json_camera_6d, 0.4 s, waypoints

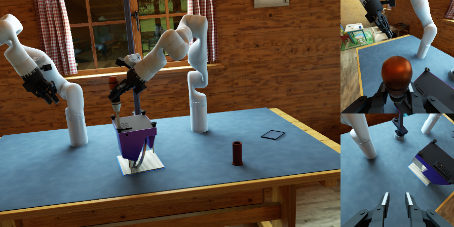R -489 -61 1352, 38 72 59, 88 -7 -48, 33. L -207 -75 1271, -71 51 49, 40 -28 87, 35. Camera 599, -8 -96 -27
{"right": {"position": [-0.489, -0.061, 1.352], "rotation": [0.303, -0.695, 0.652, 0.876, -0.067, -0.477], "gripper": 0.033}, "left": {"position": [-0.207, -0.075, 1.271], "rotation": [-0.578, -0.816, 0.007, 0.401, -0.277, 0.873], "gripper": 0.035}}

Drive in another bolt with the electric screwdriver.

{"right": {"position": [-0.489, -0.061, 1.352], "rotation": [0.303, -0.695, 0.652, 0.876, -0.066, -0.477], "gripper": 0.033}, "left": {"position": [-0.211, -0.093, 1.276], "rotation": [-0.572, -0.820, 0.020, 0.426, -0.276, 0.862], "gripper": 0.001}}
